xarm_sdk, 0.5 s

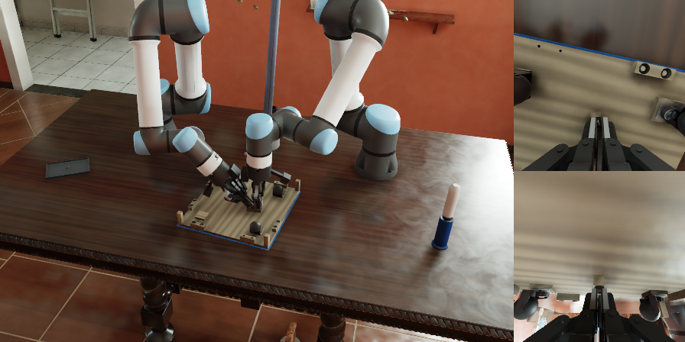R 423 37 48, -2 69 -72, -100 -3 -1, 4. L 426 77 52, 0 0 -100, 100 9 0, 6. Camera 1724 401 1075, -80 -20 -56, -25 97 1
right.set_servo_cartesian([423.1, 36.9, 48.2, -179.3, 44.0, -87.6])
right.set_gripper_position(43)
left.set_servo_cartesian([426.0, 77.3, 52.4, -179.8, -0.2, 95.1])
left.set_gripper_position(58)

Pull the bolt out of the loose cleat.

right.set_servo_cartesian([423.5, 37.7, 47.6, -179.4, 44.0, -87.7])
right.set_gripper_position(8)
left.set_gripper_position(0)
